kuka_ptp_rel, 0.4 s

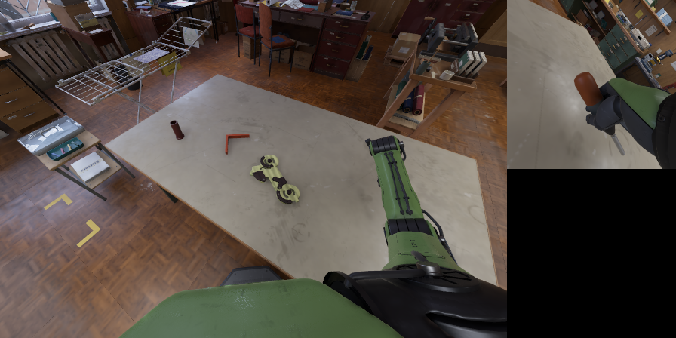R joints 22 41 72 -103 76, 437 -567 831, -16 3 -99, -15 -99 -1, 2, tips 15 45 122, 24 65 124, 6 61 123, -10 44 57. Torso joints 689. Base. Head -5 54. Camera 124 -7 1435, 59 -5 -81, -9 -100 0

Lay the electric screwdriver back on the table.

PTP_REL {A1 1.55, A2 1.83, A3 -14.59, A4 3.25, A5 1.97}
GRIP(0.0)
